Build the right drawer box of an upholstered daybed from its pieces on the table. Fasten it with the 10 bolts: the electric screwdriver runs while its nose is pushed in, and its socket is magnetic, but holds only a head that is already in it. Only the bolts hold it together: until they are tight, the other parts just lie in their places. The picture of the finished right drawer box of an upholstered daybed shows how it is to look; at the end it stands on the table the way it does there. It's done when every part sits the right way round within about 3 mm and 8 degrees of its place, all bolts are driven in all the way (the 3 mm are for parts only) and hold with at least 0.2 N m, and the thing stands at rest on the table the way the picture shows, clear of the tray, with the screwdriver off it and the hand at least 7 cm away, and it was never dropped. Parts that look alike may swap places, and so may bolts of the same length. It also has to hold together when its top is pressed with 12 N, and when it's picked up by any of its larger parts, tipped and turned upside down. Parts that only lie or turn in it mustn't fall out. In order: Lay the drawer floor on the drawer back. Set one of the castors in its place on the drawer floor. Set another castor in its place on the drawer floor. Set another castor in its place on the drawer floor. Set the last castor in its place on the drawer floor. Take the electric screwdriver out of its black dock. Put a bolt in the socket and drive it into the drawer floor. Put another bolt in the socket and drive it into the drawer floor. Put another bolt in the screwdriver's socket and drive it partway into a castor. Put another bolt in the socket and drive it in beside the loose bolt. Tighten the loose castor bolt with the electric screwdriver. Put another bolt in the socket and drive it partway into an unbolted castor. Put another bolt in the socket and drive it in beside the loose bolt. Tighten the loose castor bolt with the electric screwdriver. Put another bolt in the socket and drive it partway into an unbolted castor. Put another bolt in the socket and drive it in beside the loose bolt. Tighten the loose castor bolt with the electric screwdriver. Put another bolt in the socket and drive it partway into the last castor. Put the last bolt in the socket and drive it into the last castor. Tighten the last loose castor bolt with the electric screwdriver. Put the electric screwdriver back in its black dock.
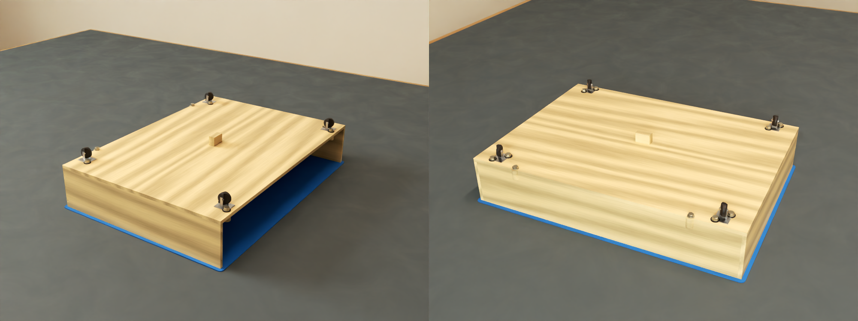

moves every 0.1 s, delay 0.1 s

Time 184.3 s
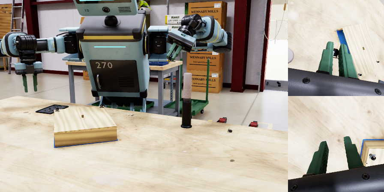C512 R369568573500600501587500550029e321522632 L523529545452564440413460528011e601516633

L456497496489515500500e493500478
Re500502500 L456499496489515500500
L457497496489515501500e490498475
L457499497490515500500
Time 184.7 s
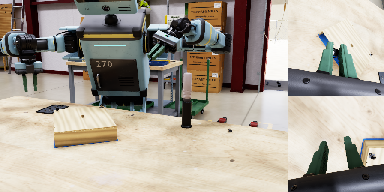C512 R369568573500600501587500550029e321521632 L503528543438555444422467553011e597517622

L456494497488514500500
L456500498489514500500e484502471
L457498498489515501500
L457497498489515500500
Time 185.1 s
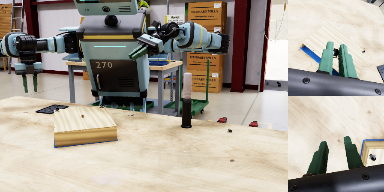C512 R369568573500600501587500550029e321522632 L484527542426545450437478574011e591517610

L457498498490514500500
L457499499490514500500
L457500498489515500500e475504473
L460509498490514501500
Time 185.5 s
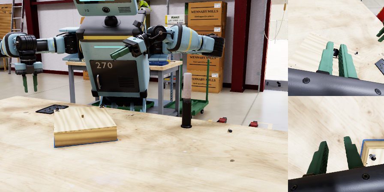C512 R369568573500600501587500550029e321522632 L464526542416538462456491589011e581520597

L465520498491511501500
L475528499494508500500
L486531500496505500500
L494533500e497514500
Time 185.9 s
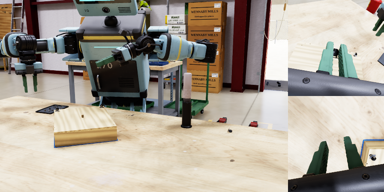C512 R369568573500600501587500550029e321522632 L451535541410534472470502595011e571525588

L500535500
L501534501
L501535501
L500533500
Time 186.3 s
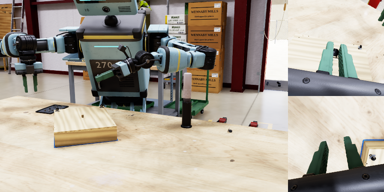C512 R369568573500600501587500550029e321522632 L450551541410533472471503596011e570532588

L500533500
L500534500e498512501
L499534500
L499533499
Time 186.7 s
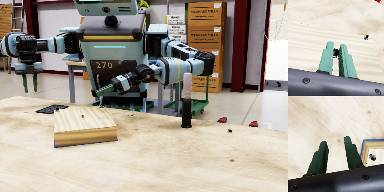C512 R369568573500600501587500550029e321522632 L450566541410533472471503596011e569539589

L500532499
L500527500
L500519500
L500511500
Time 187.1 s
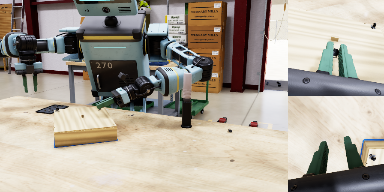C512 R369568573500600501587500550029e321522632 L450578541410533472471502596011e567545590

L500504500
hold
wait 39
L500501500
L500503500
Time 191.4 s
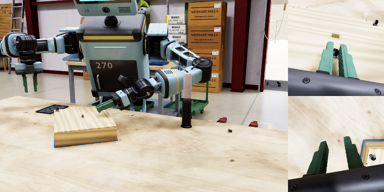C512 R369568573500600501587500550029e321522632 L450580541410533472471503596011e567546590

L500504500
L500504500
L500503499
L501503499
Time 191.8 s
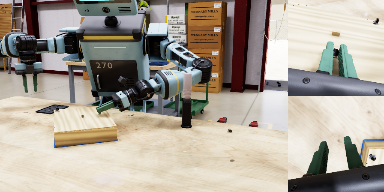C512 R369568573500600501587500550029e321522632 L450582541410533472471502596011e567547591

L502502500
L503501501
L504501502
L503501502
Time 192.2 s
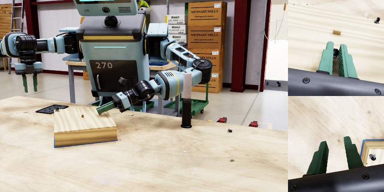C512 R369568573500600501587500550029e321522632 L450582541410533472471503596011e567548591

L502501501500500500497
L502502501
L503502501
L503503501
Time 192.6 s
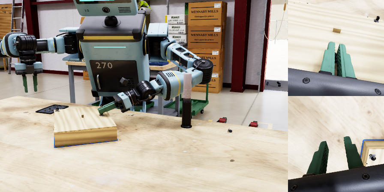C512 R369568573500600501587500550029e321522632 L451583542410533472471503596006e568548592

L503504501
L503505501501500499516
L503505501
hold
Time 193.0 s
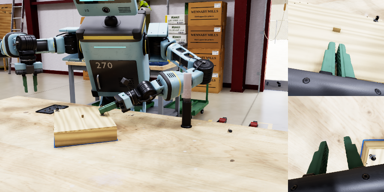C512 R369568573500600501587500550029e321522632 L452583542410532472471503596011e569549593

hold
hold
hold
hold
hold
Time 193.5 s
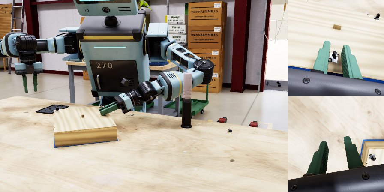C512 R369568573500600501587500550029e321522632 L453584542410534472471502596021e569549593

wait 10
L500498500
L500492500e501491497
L501486500501500499500
L500482500503498496500e502485495
L500481500504496494500
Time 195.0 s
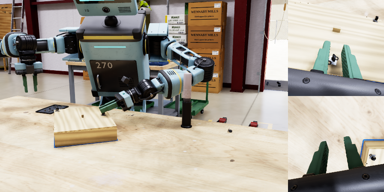C512 R369568573500600501587500550029e321522632 L453580542410534472471502596021e570545592

L500481499505495493503
L500487498508494491500
L500493498510492488497
L500498499511491487500
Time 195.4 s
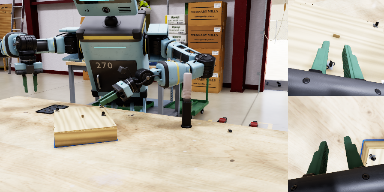C512 R369568573500600501587500550029e321522632 L453573542417547469464498593024e569541590

L500500498510491487500
L500502499510491487500
L500502500511491487500
L500501500511492487500
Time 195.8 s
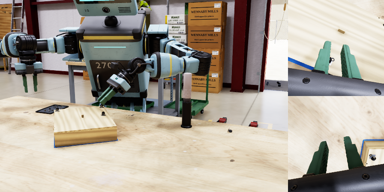C512 R369568573500600501587500550029e321522632 L453573541433567467450492586019e563537585

L501500500510492487500
L501500501510491487500
L501500501510491487500
L501500501511492487500
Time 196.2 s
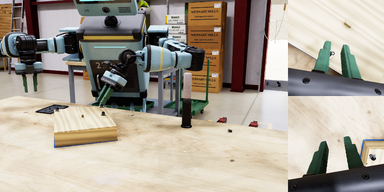C512 R369568573500600501587500550029e321522632 L454573541452583472437490577019e554532579

L501500501511492487500
L501500501510491487500
L501499501510491487500
L501498502510492487500
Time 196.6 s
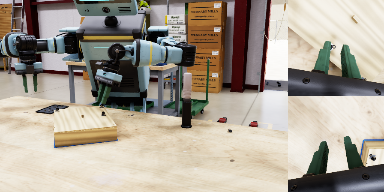C512 R369568573500600501587500550029e321522632 L454573542473594481426492566019e543526574

L501500502510492487500e472487494
L501505502510491487500
L501510501509492489500
L501515501506496494500
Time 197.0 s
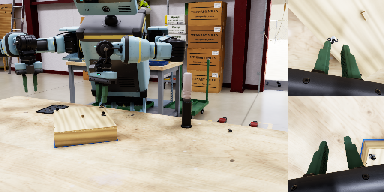C512 R369568573500600501587500550029e321522632 L455574542494600494417498555019e531522571

L501513500502499498500
L501507500
L500502500
hold
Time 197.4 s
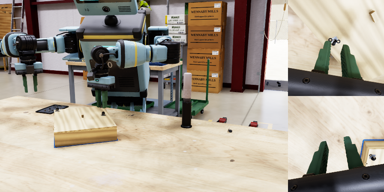C512 R370568573500600501587500550029e321522632 L455579543500600500415500552019e527524571

hold
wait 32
L500501500
L501503500500504500500
L502506501500508500500
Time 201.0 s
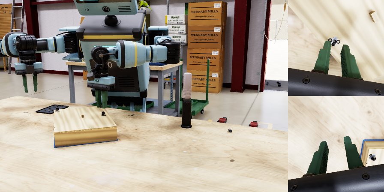C512 R369568573500600501587500550029e321522632 L455579543500600499415500553019e527524571

L502510501500510500500
L501514501500509500500
L501513501500505500500
L501510501
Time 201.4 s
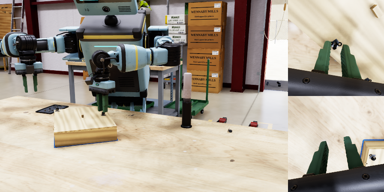C512 R369568573500600501587500550029e321522632 L456584543500600499423500563019e528526571

L500506501
hold
hold
L500499500500501500481
hold
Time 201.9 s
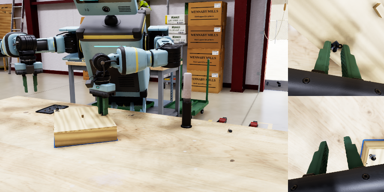C512 R369568573500600501587500550029e321522632 L456586543500600499423500564019e528528571

hold
hold
hold
hold
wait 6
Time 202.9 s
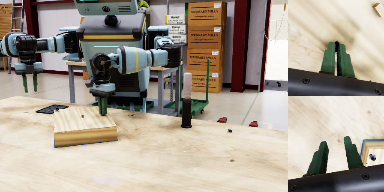C512 R369568573500600501587500550029e321522632 L456586543500600499424500564006e528528571

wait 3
L500498500
L500493499
L501485495500499500500
L505478486
L508479475500498500500
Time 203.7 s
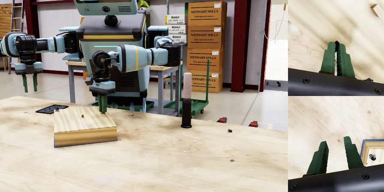C512 R369568573500600501587500550029e321522632 L456582542500600499423500564006e528526571

L511488463500497500500e493489498
L513497456500497500500
L514499454499497500500
L514502457499497500500
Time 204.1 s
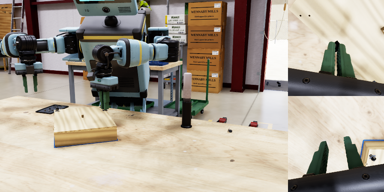C512 R369568573500600501587500550029e321522632 L461577527500600500421500561006e525522570

L512509462499497500500
L509513472499498500500
L504514486
L501511496
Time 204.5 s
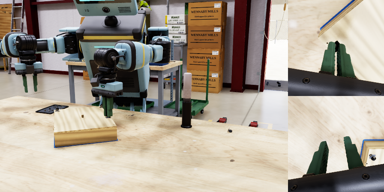C512 R369568573500600501587500550029e321522632 L466580511500600500418500558006e515523570

L500506500
L500502500500499500500
hold
hold
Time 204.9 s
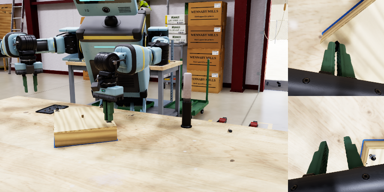C512 R369568573500600501587500550029e321522632 L466583510500600499418500557006e515525571

hold
hold
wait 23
L501501502
L503502505
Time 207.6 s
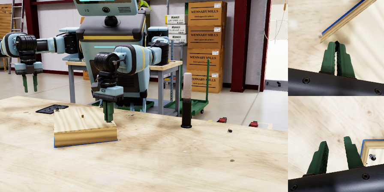C512 R369568573500600501587500550029e321522632 L466583510500600499418500557006e514525571

L505503507
L506505507
L504506505
L502506502
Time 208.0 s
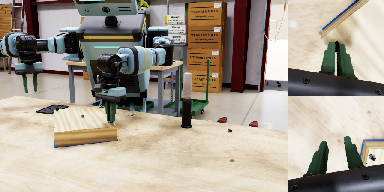C512 R369568573500600501587500550029e321522632 L468585513500600499418500557006e520526570

L500504501
hold
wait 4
L500499500
hold
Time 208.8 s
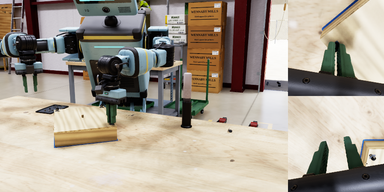C512 R369568573500600501587500550029e321522632 L468586513500600499418500557006e521527571

hold
L501500500
L501501500
hold
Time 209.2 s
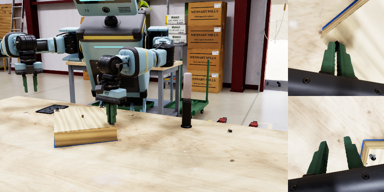C512 R369568573500600501587500550029e321522632 L468586513500600499418500557006e521527571

hold
hold
hold
hold
hold
hold
L500501500
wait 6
L500501500500500500523
hold
hold
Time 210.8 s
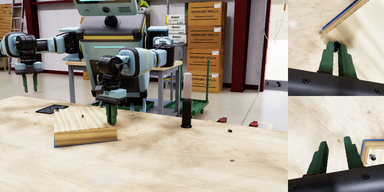C512 R369568573500600501587500550029e321522632 L468586513500600499418500557017e521527571

hold
hold
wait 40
L500497500
L501491500e502492499
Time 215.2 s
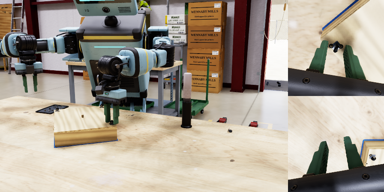C512 R369568573500600501587500550029e321522632 L468586513500600499418500557029e521527571

L508483501500502500500
L519475502500503500500
L531477504500505500492
L542487505500507500500
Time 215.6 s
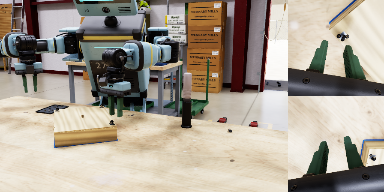C512 R369568573500600501587500550029e321522632 L474578514500600499420500560026e526523570

L548496506500508500500
L551498506501508500500e543497511
L551498506501508500500
L551498505500508500500
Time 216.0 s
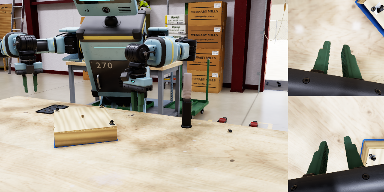C512 R369568573500600501587500550029e321522632 L496575516500600499428500569021e545522574

L550499506500508500500
L549499506500508499500e533497517
L550499506500508499500
L550498507501508500500
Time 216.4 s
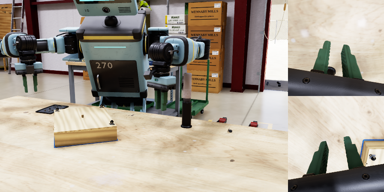C512 R369568573500600501587500550029e321522632 L518575519500600499437501578021e561521581

L551499508501508500500
L551500508500508500500
L550499508500508500500e524497521
L549498507500508500500
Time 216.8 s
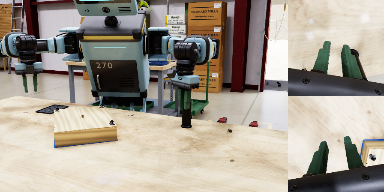C512 R369568573500600501587500550029e321522632 L541574522500600499447500585021e574521590

L550499507500508499500
L551501508500508499500
L550499506500508500500
L551498505500508500500
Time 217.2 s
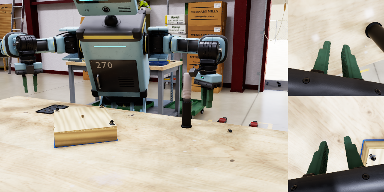C512 R369568573500600501587500550029e321522632 L563574525500600499459501591021e583521599

L549501505500508500500
L544507505500507499500e508498510
Re500499500 L532512503500505499500
L515512501e501503502
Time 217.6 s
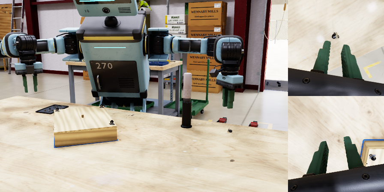C512 R369568573500600501587500550029e321523631 L584576528500600500469500595021e587520605

L503510500
L500508500
L500500499
hold
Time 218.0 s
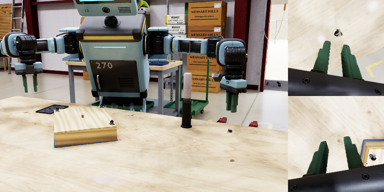C512 R369568573500600501587500550029e321522632 L586579527500600500470500595021e588521605

hold
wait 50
L500501500500496500500
L500502500500491500500
L501503500500487500500
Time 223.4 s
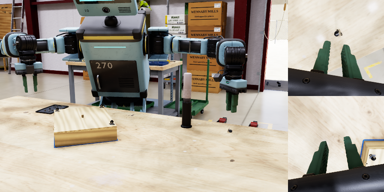C512 R369568573500600501587500550029e321522632 L586580528500600499466501594021e588521605

L501503500500484500500
L501504500500482500500
L501504501500482500500
L500503501500482500500
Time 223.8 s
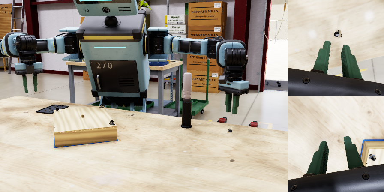C512 R369568573500600501587500550029e321522632 L586581528500600499443501582021e587522605

L500503500500482500500
L500504500500483500500
L500504501500483500500
L501504500500482500500
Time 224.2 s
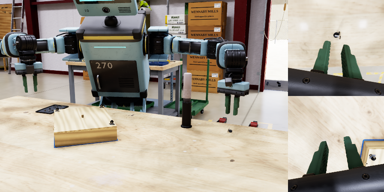C512 R369568573500600501587500550029e321522632 L586583528501600499423501564021e588523605

L501504500500482500500
L500504500500483500500
L500504500500483500500e500498500
L501504500500482500500
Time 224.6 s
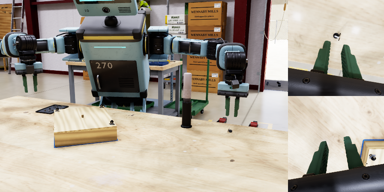C512 R369568573500600501587500550029e321522632 L586584528501600500409501541021e588524605

L501503500500482500500
L500504500500483500500
L500504500500483500500
L501503500500483500500
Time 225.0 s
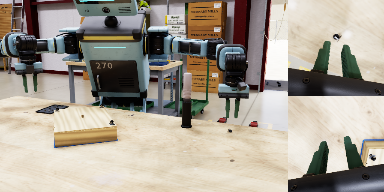C512 R369568573500600501587500550029e321522632 L587586528501600500401501514021e587524605

L501503500499482500500
L500504500499482500500
L500504501500483500500
L501504501501483500500
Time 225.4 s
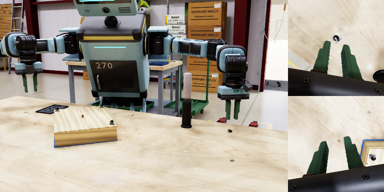C512 R369568573500600501587500550029e321522632 L587588528501600499401501487021e588525605

L501504500500482500500
L500504499500482500500
L500503500500483500500e499498499
L500503500500483500500
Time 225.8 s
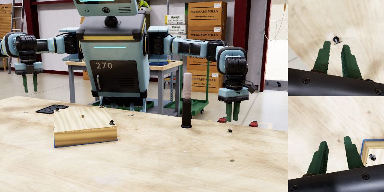C512 R369568573500600501587500550029e321522632 L587589528501600500408501460021e587525605

L501504500500482500500
L501505500500482500500
L500504500500483500500
L501504500500483500500
